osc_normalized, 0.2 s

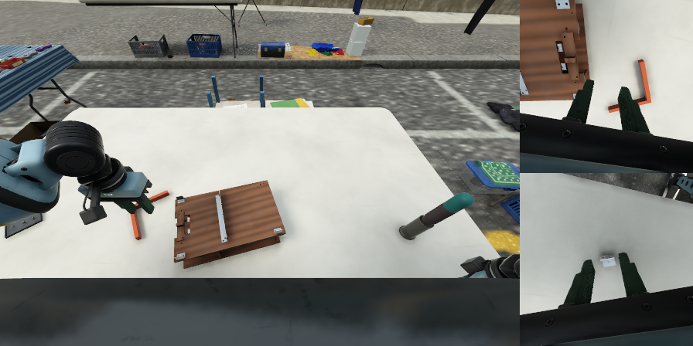R 227 -510 42, 0 0 -100, -41 91 0, 34. L 379 300 182, 0 0 -100, 0 100 0, 34. Base. Camera 159 0 605, 62 0 -78, 0 -100 0

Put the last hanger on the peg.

[0.002, -0.003, -0.033, 0.000, 0.000, 0.000, 0.38, 0.000, 0.000, 0.000, 0.000, 0.000, 0.000, 0.38, 0.000, 0.000, 0.000]
